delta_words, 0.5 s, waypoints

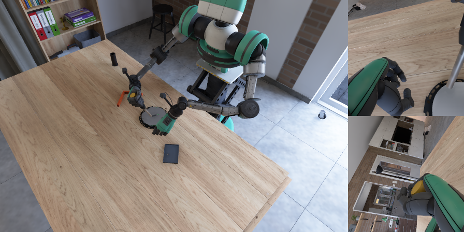R -139 749 765, 72 -36 -59, -55 21 -81, 0, tips 35 64 103, 20 38 68, 6 36 67, -9 32 62, -22 32 59. L -76 961 742, -30 92 27, 55 -7 83, 7, tips 17 -31 107, 18 -63 108, 6 -44 74, -10 -40 66, -21 -39 59. Base. Camera 1774, 1 75 66, 100 -1 0

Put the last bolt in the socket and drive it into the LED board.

R left 16 down 19 near 39 tipaway 3 ccw 3 tipright 19t499501499i501506489m500508492r498512493l502510489 L right 29 up 1 near 43 tipnear 2 ccw 20 tipright 4 close 1t500499499i500501500m500500500l500500500 B500500500
